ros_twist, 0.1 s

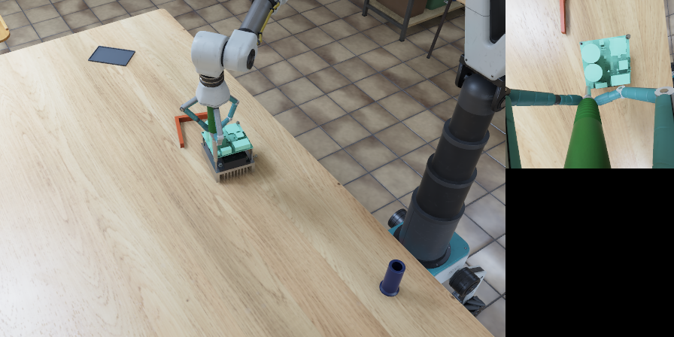R 601 -347 163, -4 -5 -100, -67 74 -1, 21, tips 0 -19 165, 14 7 165, -16 7 166. Base. Camera 1096 591 1141, -38 -58 -72, -84 54 1

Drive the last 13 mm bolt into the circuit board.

twist: {linear: {x: 0.001, y: 0.000, z: 0.019}, angular: {x: 0.00, y: 0.00, z: 0.00}}
gripper: {position: 0.006}
thumb: {thumb_x: 0.000, thumb_y: 0.000, thumb_z: 0.000}
index: {index_x: 0.000, index_y: 0.000, index_z: 0.000}
middle: {middle_x: 0.000, middle_y: 0.000, middle_z: 0.000}
cmd_vel: {linear: {x: 0.000, y: 0.000}, angular: {z: 0.00}}
